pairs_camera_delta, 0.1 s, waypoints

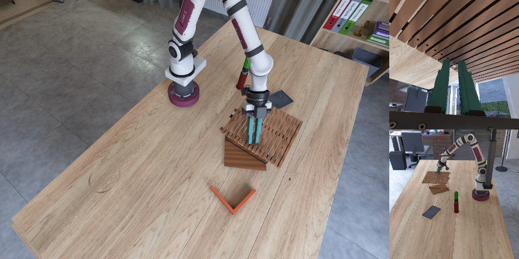R 205 35 599, 7 89 45, 99 -10 5, 13. Camera 725, 0 -50 -87

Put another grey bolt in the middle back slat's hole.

position x=+9 y=-20 z=-14 rotation rx=+0.3 ry=+0.2 rz=+0.0
